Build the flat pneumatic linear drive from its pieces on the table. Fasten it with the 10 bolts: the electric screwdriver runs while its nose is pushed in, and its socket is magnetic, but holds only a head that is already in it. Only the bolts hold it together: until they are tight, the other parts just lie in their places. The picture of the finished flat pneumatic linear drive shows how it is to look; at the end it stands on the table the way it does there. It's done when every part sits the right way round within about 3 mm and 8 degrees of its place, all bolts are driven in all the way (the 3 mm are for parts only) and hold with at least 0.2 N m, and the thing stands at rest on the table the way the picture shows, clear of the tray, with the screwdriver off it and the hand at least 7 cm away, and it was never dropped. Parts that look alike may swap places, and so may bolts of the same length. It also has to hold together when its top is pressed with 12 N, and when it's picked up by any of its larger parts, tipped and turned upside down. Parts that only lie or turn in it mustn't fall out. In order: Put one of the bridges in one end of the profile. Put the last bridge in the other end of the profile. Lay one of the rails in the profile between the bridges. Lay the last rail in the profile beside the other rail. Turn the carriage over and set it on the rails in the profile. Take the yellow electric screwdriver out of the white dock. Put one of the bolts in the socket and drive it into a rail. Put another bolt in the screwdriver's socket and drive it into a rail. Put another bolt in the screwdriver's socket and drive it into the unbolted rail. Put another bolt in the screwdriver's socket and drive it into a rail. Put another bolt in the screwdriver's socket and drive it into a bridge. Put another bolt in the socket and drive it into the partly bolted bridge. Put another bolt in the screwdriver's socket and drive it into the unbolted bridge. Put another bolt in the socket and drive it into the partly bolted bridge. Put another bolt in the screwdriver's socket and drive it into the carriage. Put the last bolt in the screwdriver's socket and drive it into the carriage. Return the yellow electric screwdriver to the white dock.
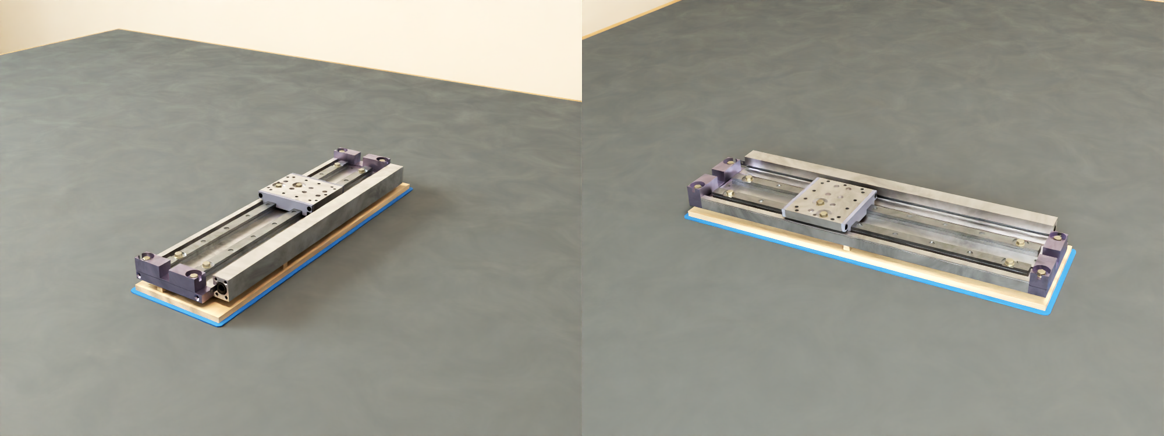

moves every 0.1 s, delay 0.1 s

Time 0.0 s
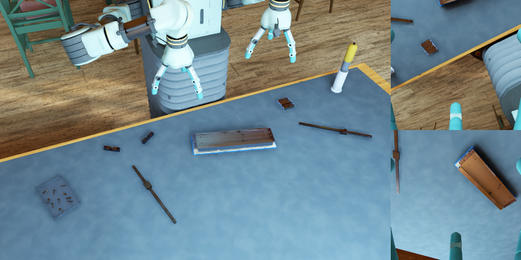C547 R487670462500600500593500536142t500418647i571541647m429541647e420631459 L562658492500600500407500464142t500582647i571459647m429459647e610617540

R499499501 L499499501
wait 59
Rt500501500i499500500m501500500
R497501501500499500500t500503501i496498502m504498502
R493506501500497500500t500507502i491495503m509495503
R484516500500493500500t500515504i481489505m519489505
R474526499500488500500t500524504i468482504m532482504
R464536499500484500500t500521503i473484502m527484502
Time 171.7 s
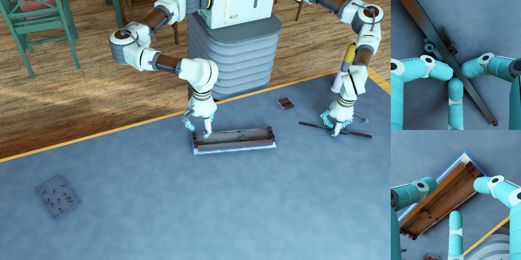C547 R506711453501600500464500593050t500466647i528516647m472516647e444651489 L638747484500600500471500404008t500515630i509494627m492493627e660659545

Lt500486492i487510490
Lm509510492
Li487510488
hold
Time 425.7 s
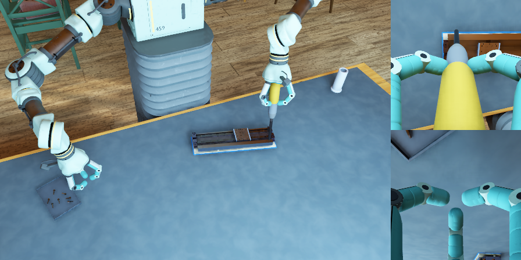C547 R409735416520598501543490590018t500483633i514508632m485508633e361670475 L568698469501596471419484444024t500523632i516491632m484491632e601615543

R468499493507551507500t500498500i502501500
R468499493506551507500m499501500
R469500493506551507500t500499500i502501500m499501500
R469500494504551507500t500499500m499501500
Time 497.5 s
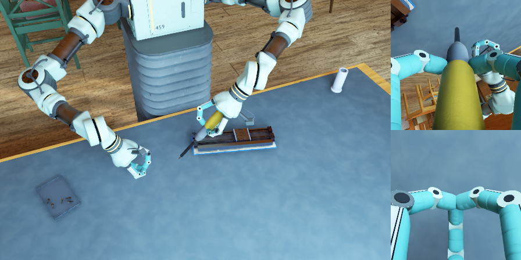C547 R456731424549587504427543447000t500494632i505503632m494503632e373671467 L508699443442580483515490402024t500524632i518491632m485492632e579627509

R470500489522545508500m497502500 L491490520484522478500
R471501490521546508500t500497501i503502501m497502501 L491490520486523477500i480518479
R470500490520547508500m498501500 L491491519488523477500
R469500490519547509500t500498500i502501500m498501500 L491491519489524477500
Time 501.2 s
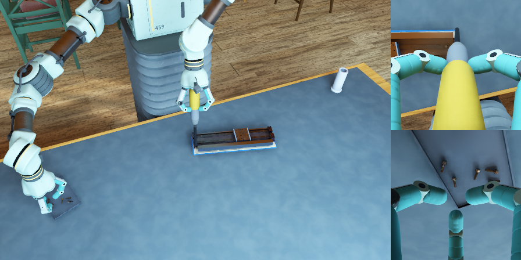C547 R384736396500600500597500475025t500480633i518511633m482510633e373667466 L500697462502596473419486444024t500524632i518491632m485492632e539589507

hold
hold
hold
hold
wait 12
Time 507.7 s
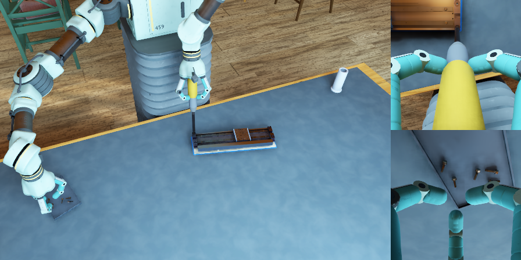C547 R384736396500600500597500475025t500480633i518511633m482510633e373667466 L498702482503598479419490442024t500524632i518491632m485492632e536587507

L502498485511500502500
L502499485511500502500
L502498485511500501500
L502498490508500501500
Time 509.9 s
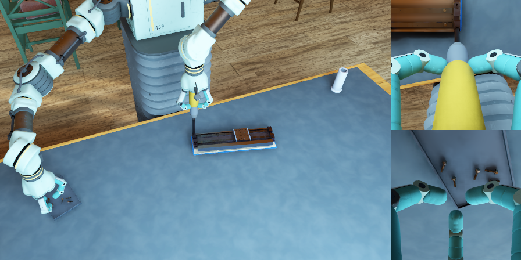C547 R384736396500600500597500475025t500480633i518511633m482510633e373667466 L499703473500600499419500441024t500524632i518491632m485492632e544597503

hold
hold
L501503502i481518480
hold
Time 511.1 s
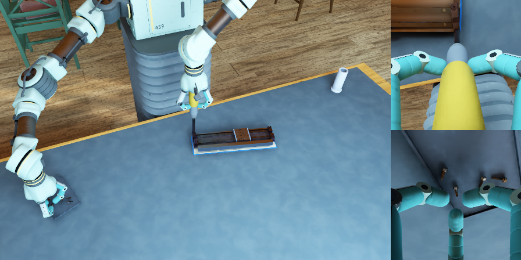C547 R383743396500600500597500475014t500484631i513507630m487507630e375670465 L499703473500600500419500441024t500523632i517490632m485492632e547600502

R500509501
R500505501i505503504m495503504 L500504502
Rt500497503
Rt500502503i496498500m503498501
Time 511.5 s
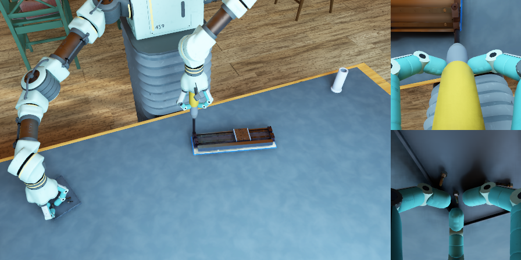C547 R383745396500600500597500476017t500484630i515509632m486508632e377672465 L499703473500600499419500441024t500523632i517490632m485492632e547600502

hold
Rt500502503i496498500m503497501
Rt500502502i496498500m503497500
Ri496498500m503497500
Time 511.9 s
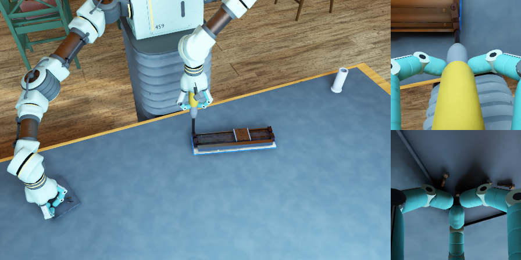C547 R382745396500600499597500475009t500488630i511507632m490507632e377672465 L499703473500600499419499441024t500523632i516490632m485493631e547600502

Rt500501502i496497500m503497500
Rt500501503i496497500m503497501 L501504502
R503502502t500501503i496497500m503497501
R503500502t500502503i496498500
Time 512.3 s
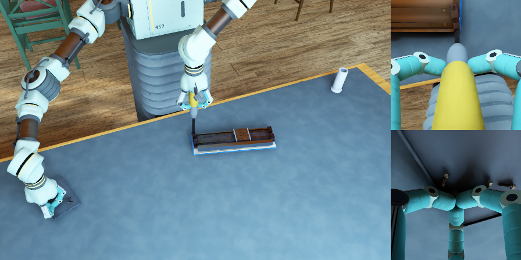C547 R382745395500600499597500475001t500491630i508504633m494504633e377672464 L499703473500600499419499441024t500523632i516490632m485493631e547600502

R502496502t500502502i499500499
R502491502t500503502m503499499 Lm518509485
R501485502t500503501
R501480502t500502498i493496495m507496495
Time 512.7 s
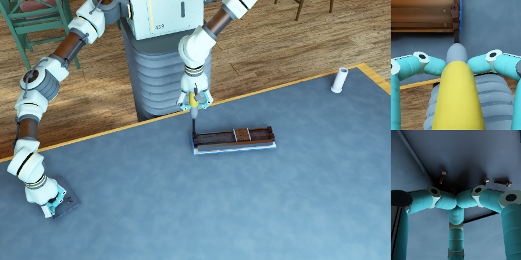C547 R383744395500600500597500476000t500493633i508504634m494504634e377671465 L499703473500600500419500441024t500523632i516489632m485493631e547600502

R500481502t500507494i486492489m513491488
R501485501t500511491i480489483m518488482
Rt500512491i481489483m519489482
Li480512483
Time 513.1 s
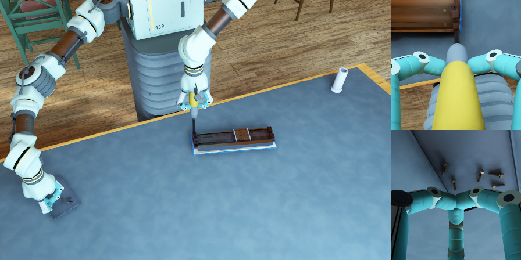C547 R383738395500600500597500476000t500493632i506503633m495503633e374668465 L499703473500600499419500441024t500523632i516490632m485493631e547600502

L500504502
hold
hold
hold
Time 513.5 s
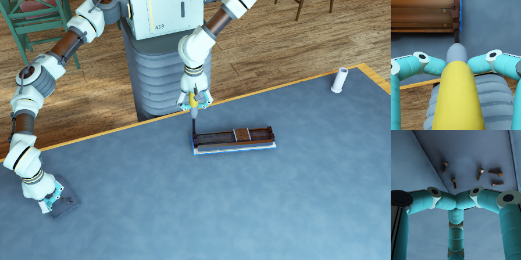C547 R383738395500600500597500476000t500493632i506502633m495503633e374668465 L499703473500600499419500441024t500523632i516489632m485493631e547600502

hold
hold
hold
hold
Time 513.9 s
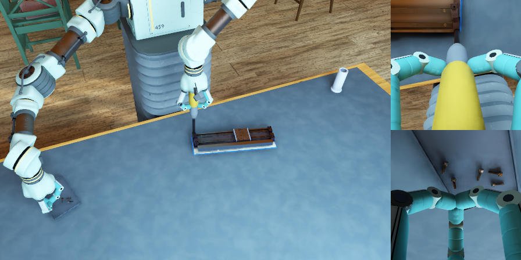C547 R383738395500600500597500476000t500493632i506502633m495503633e374668465 L499703473500600499419500441024t500523632i516489632m485493631e547600502

hold
hold
hold
hold
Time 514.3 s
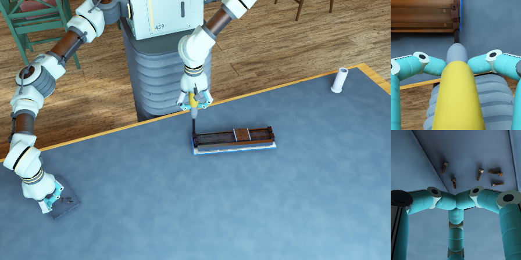C547 R383738395500600500597500476000t500493632i506502633m495503633e374668465 L499703473500600499419500441024t500523632i516489632m485493631e547600502

hold
hold
R500498502
hold
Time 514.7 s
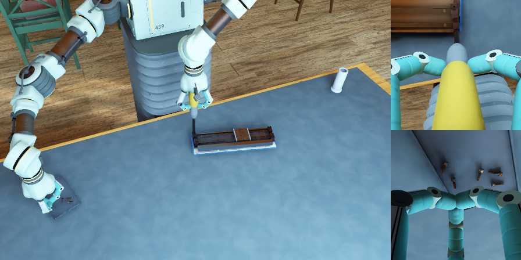C547 R383738395500600500597500476000t500493632i506502633m495503633e374668465 L499703473500600499419500441024t500523632i516489632m485493631e547600502

hold
hold
hold
hold
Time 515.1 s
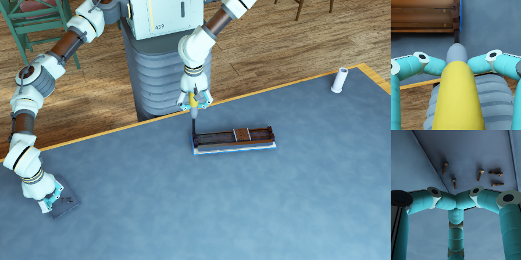C547 R383738395500600500597500476000t500493632i506502633m495503633e374668465 L499703473500600499419500441024t500523632i516489632m485493631e547600502

Lm518510485
hold
hold
hold
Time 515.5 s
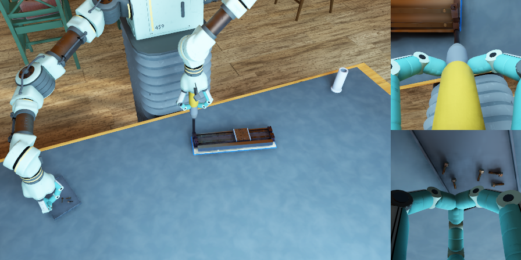C547 R383738395500600500597500476000t500493632i506502633m495503633e374668465 L499703473500600499419500441024t500523632i516489632m485493631e547600502

hold
hold
hold
hold
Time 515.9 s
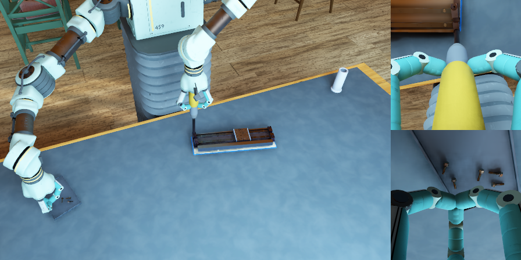C547 R383738395500600500597500476000t500493632i506502633m495503633e374668465 L499703473500600499419500441024t500523632i516489632m485493631e547600502

hold
hold
hold
hold
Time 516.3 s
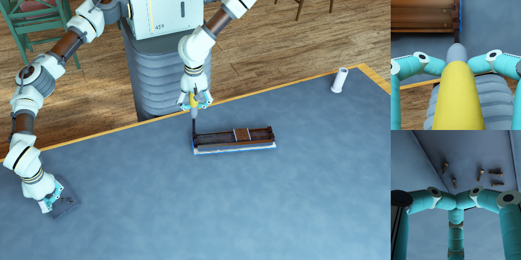C547 R383738395500600500597500476000t500493632i506502633m495503633e374668465 L499703473500600499419500441024t500523632i516489632m485493631e547600502

hold
hold
hold
hold
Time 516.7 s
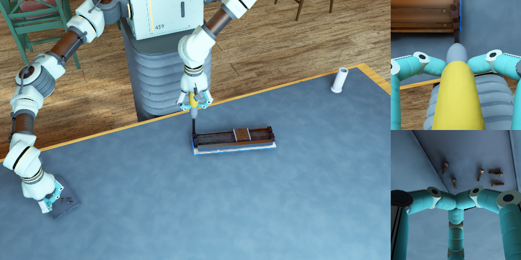C547 R383738395500600500597500476000t500493632i506502633m495503633e374668465 L499703473500600499419500441024t500523632i516489632m485493631e547600502

hold
hold
hold
hold
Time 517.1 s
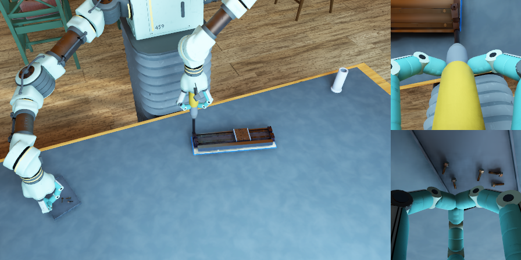C547 R383738395500600500597500476000t500493632i506502633m495503633e374668465 L499703473500600499419500441024t500523632i516489632m485493631e547600502

hold
hold
hold
hold
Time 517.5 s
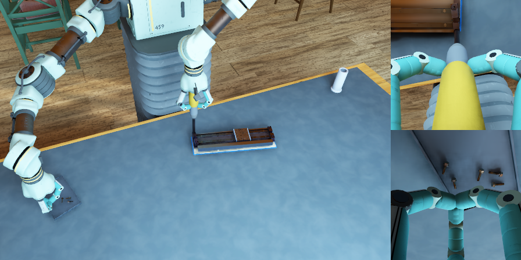C547 R383738395500600500597500476000t500493632i506502633m495503633e374668465 L499703473500600499419500441024t500523632i516489632m485493631e547600502

hold
hold
hold
hold
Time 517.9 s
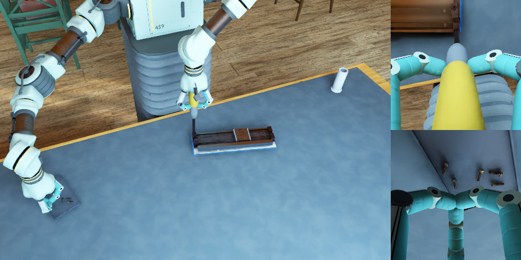C547 R383738395500600500597500476000t500493632i506502633m495503633e374668465 L499703473500600499419500441024t500523632i516489632m485493631e547600502

hold
Le533547490
hold
L503505502
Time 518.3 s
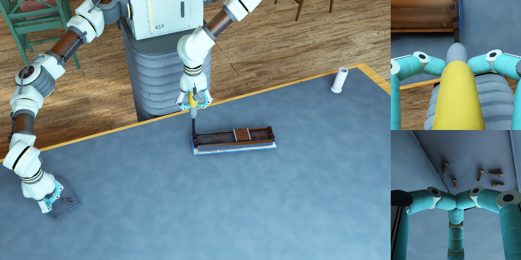C547 R383738395500600500597500476000t500493632i506502633m495503633e374668465 L498703473500600499419500442024t500523632i516489632m485493631e549603501

Lm519509485
L500504503
hold
hold
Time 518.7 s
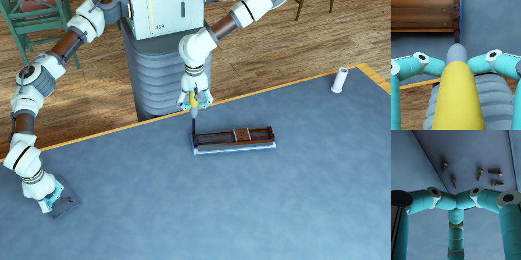C547 R383738395500600500597500476000t500493632i506502633m495503633e374668465 L499703473500600499419499441024t500523632i516489632m484493632e555610500

L501504502
hold
hold
hold
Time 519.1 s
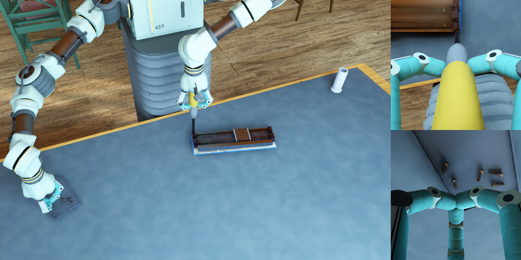C547 R383738395500600500597500476000t500493632i506502633m495503633e374668465 L499703473500600499419499441024t500523632i516489632m484493632e555610500

hold
hold
hold
hold
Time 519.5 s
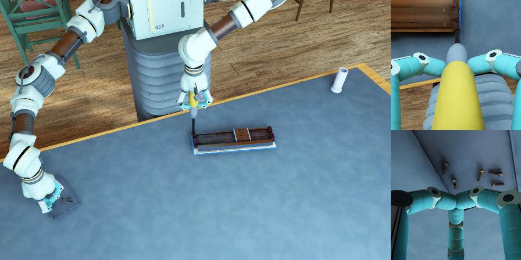C547 R383738395500600500597500476000t500493632i506502633m495503633e374668465 L499703473500600499419499441024t500523632i516489632m484493632e555610500

hold
hold
L501505502
hold
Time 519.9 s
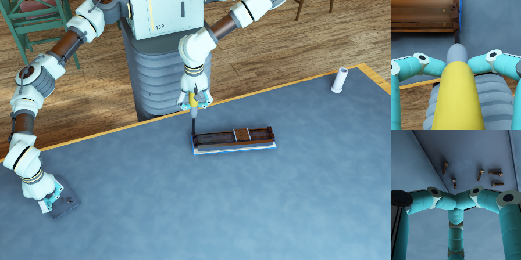C547 R383738395500600500597500476000t500493632i506502633m495503633e374668465 L499703473500600499419499441024t500523632i516489632m484493632e555610500

L501504502
hold
hold
hold
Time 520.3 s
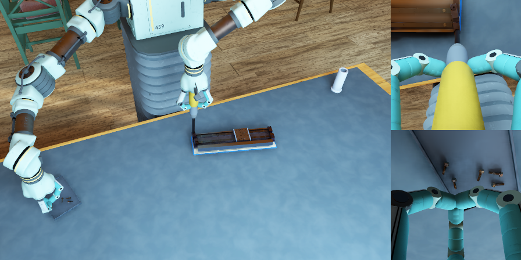C547 R383738395500600500597500476000t500493632i506502633m495503633e374668465 L499703473500600499419499441024t500523632i515488632m484493632e555610500

hold
hold
hold
hold
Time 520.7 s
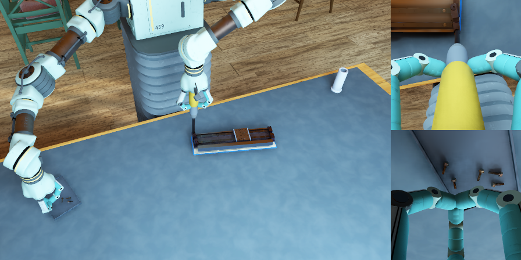C547 R383738395500600500597500476000t500493632i506502633m495503633e374668465 L499703473500600499419499441024t500523632i515488632m484493632e555610500

hold
hold
hold
hold
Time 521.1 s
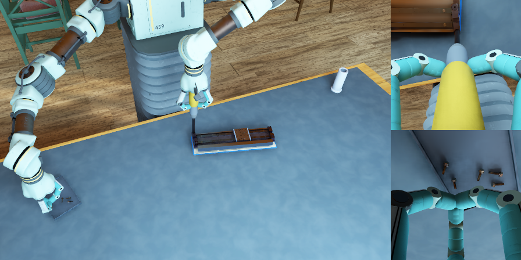C547 R383738395500600500597500476000t500493632i506502633m495503633e374668465 L499703473500600499419499441024t500523632i515488632m484493632e555610500

hold
hold
hold
hold
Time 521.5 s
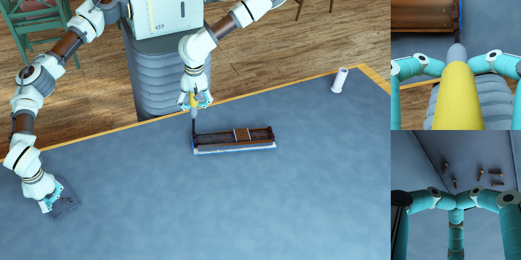C547 R383738395500600500597500476000t500493632i506502633m495503633e374668465 L499703473500600499419499441024t500523632i515488632m484493632e555610500

hold
hold
hold
hold
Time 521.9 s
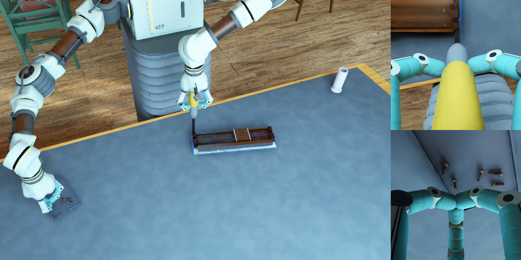C547 R383738395500600500597500476000t500493632i506502633m495503633e374668465 L499703473500600499419499441024t500523632i515488632m484494632e555610500

hold
hold
hold
hold
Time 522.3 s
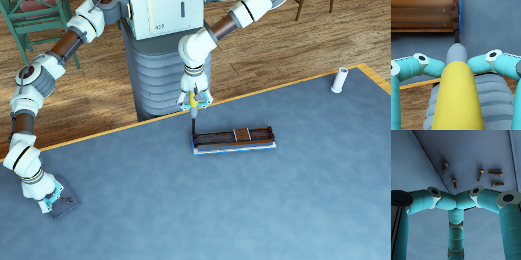C547 R383738395500600500597500476000t500493632i506502633m495503633e374668465 L499703473500600499419499441024t500523632i515488632m484494632e555610500

hold
hold
Le513532495
hold
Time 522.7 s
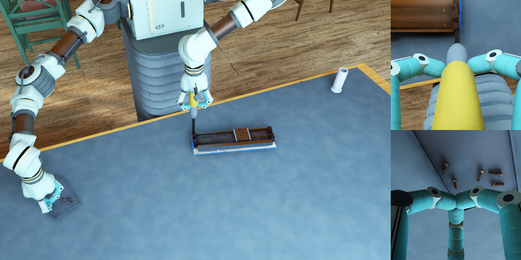C547 R383738395500600500597500476000t500493632i506502633m495503633e374668465 L499703473500600499419499441024t500523632i515488632m484494632e555610500

hold
L502505502
hold
L500504503
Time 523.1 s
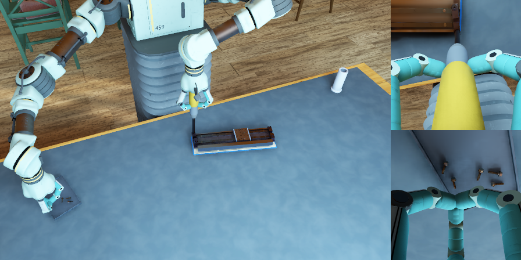C547 R383738395500600500597500476000t500493632i506502633m495503633e374668465 L499703473500600499419499441024t500523632i515488632m484494632e559617499

hold
hold
hold
L501505502
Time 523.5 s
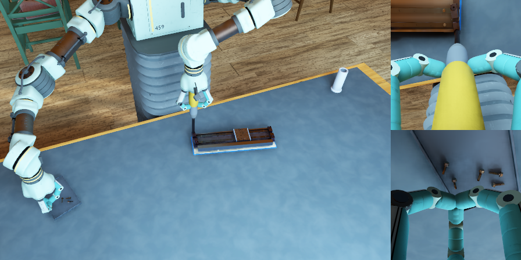C547 R383738395500600500597500476000t500493632i506502633m495503633e374668465 L499703473500600499419499441024t500523632i515488632m484494632e559617499

hold
hold
L501504503
hold
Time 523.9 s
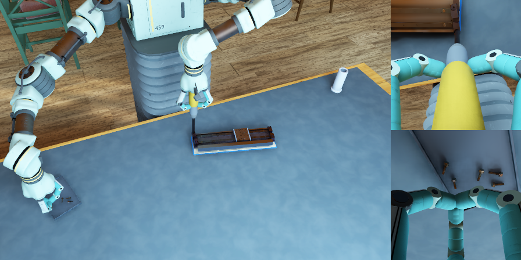C547 R383738395500600500597500476000t500493632i506502633m495503633e374668465 L499703473500600499419499441024t500523632i515488632m484494632e559617499

hold
hold
hold
hold
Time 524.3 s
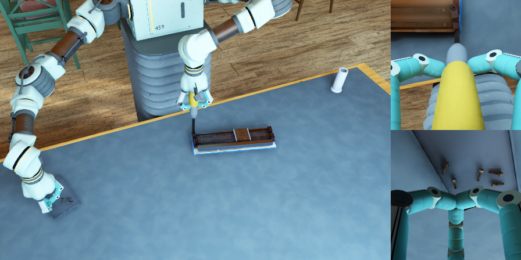C547 R383738395500600500597500476000t500493632i506502633m495503633e374668465 L499703473500600499419499441024t500523632i515488632m484494632e559617499

L501505502
hold
hold
L501504503
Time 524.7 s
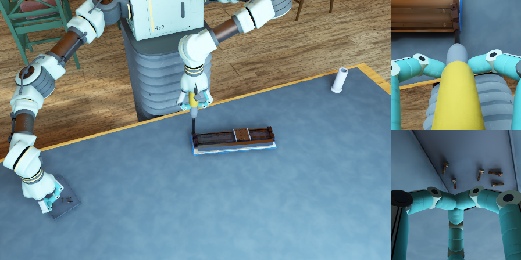C547 R383738395500600500597500476000t500493632i506502633m495503633e374668465 L499703473500600499419499441024t500523632i515488632m484494632e559617499

hold
hold
hold
L501505502
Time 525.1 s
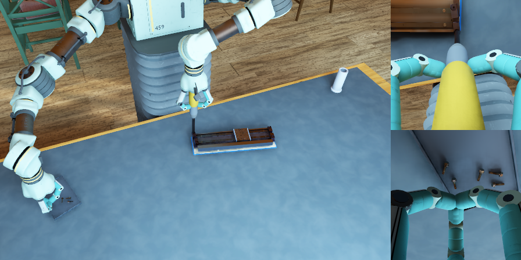C547 R383738395500600500597500476000t500493632i506502633m495503633e374668465 L499703473500600499419499441024t500523632i515488632m484494632e559617499

hold
hold
L501504503
hold
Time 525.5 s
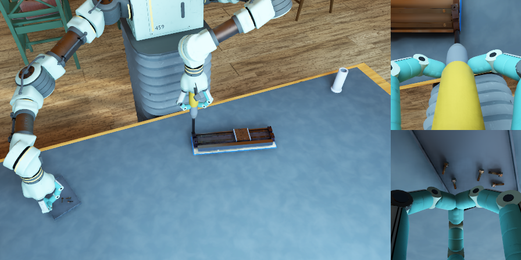C547 R383738395500600500597500476000t500493632i506502633m495503633e374668465 L499703473500600499419499441024t500523632i515487632m484494632e559617499

hold
L501505503
hold
L501504502
